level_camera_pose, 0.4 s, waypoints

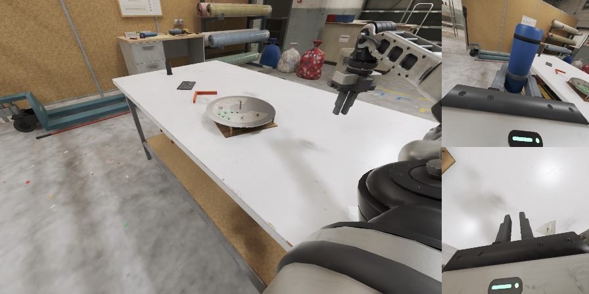R 395 261 527, 0 100 0, 100 0 8, 18. L -463 136 136, -34 1 94, 94 -1 35, 34. Base. Head -40 38. Camera 402, 0 62 79, 100 0 0
R599565382500600500600500508018 L384534284466501594594499535034 B500500500 E500500

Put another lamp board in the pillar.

L384534284466501594594499534000 B388500496
